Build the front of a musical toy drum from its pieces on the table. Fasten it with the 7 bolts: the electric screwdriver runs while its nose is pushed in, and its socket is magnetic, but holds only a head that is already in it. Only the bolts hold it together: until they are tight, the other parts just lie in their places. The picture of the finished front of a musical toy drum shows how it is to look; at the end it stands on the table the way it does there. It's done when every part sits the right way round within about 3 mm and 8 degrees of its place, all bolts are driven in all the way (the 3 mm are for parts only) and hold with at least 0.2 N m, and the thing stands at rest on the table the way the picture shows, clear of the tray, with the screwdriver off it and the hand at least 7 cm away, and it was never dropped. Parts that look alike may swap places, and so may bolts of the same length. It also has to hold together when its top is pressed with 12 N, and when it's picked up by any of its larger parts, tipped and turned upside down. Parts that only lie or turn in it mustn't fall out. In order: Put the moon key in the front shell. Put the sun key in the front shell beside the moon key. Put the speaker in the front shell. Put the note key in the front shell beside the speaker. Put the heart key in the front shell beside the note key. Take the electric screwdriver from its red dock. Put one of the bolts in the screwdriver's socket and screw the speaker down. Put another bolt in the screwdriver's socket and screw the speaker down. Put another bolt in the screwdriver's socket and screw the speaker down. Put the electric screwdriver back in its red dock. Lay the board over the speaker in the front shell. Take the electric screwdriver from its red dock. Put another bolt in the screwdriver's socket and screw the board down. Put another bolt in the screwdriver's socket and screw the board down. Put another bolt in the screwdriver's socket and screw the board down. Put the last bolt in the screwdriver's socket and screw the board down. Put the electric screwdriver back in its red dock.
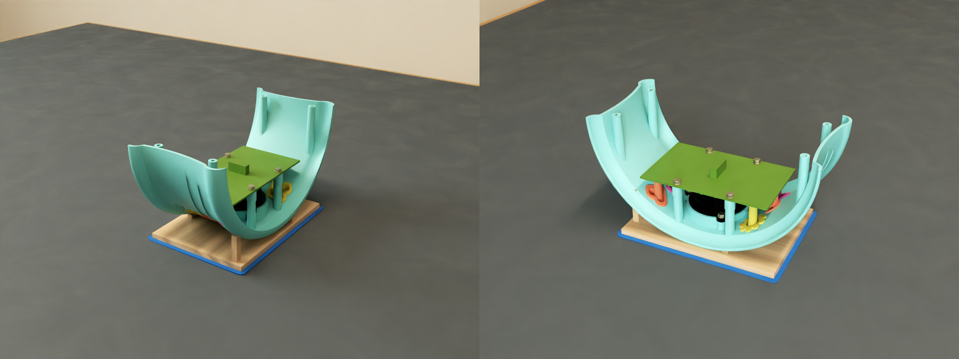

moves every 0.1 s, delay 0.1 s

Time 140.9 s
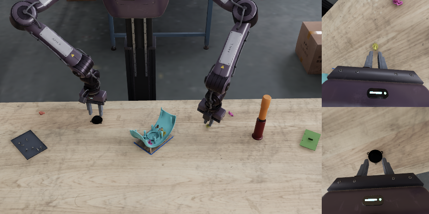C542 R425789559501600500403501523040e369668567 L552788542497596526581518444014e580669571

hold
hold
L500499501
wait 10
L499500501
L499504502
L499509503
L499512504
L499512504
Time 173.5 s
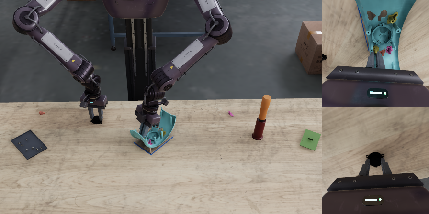C542 R426795558501600500403501522032e370674568 L479787522475595481560500420006e555679559

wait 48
L501501501
hold
hold
L501501501500500500514
L501501501500500500507
hold
hold
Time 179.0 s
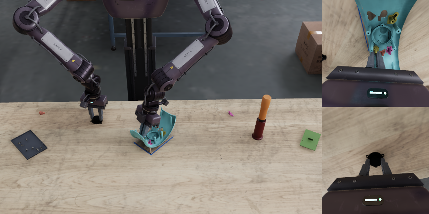C542 R426795558501600500403501522032e370674568 L479788522475595481560500420012e555679559

L500500501
hold
L500498501
R501494500 L500493501
R503488500 L500487501
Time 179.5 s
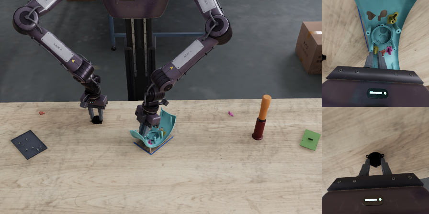C542 R426795558501600500403501522032e370674568 L479787522475595481560500420013e555679559

R512482497500503500500 L501478502e505487496
R522480492500505501500 L504472503500501499500
R534481486500507501500 L514470508500503498500
R542485483500509500500 L525472514500506496500
R546485481500510500500 L537476518500508494500
